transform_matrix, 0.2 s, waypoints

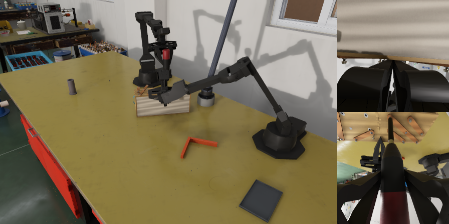R 219 -101 268, 28 68 -68, -92 39 1, 36. L 273 -65 135, -57 -76 -31, 80 -60 -1, 0. Camera 1002 781 664, -58 -64 -50, -74 67 1
right matrix: -0.274 -0.920 0.281 0.219 -0.618 0.392 0.681 -0.101 -0.737 0.012 -0.676 0.268; gripper: 0.036
left matrix: 0.177 0.800 -0.573 0.273 0.258 -0.600 -0.757 -0.065 -0.950 -0.014 -0.313 0.135; gripper: 0.000

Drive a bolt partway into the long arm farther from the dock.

right matrix: -0.273 -0.920 0.283 0.219 -0.617 0.393 0.682 -0.101 -0.738 0.011 -0.675 0.268; gripper: 0.026
left matrix: 0.178 0.800 -0.573 0.273 0.258 -0.600 -0.758 -0.065 -0.950 -0.013 -0.313 0.135
